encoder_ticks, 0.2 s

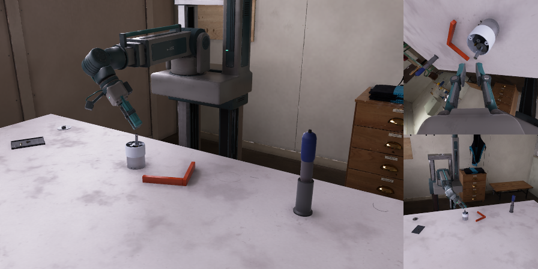R joints -1 88 27 25 38 -92 30, 543 151 140, -7 62 -78, -50 -70 -50, 22. Torso joints 605. Base. Camera 1387 972 515, -78 -53 -34, -56 83 0
2031,3050,27,25,2478,1005,2392,22,605,0,0,2048

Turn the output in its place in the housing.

1998,3073,25,23,2397,1013,2325,22,605,0,0,2048
